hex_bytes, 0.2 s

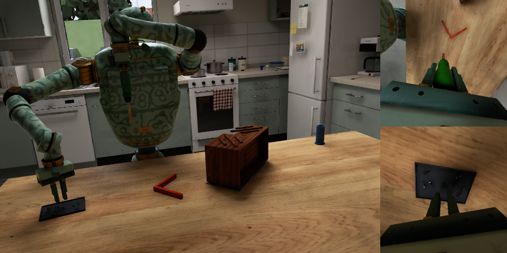R -494 497 912, -1 100 1, -73 0 -68, 16. L -236 138 1019, 0 100 0, 20 0 -98, 35. Base. Camera 538, -2 28 96, 100 7 0

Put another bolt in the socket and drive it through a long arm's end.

80C81A7FB7FD80D63ADA6800800800800800800C6C800800800
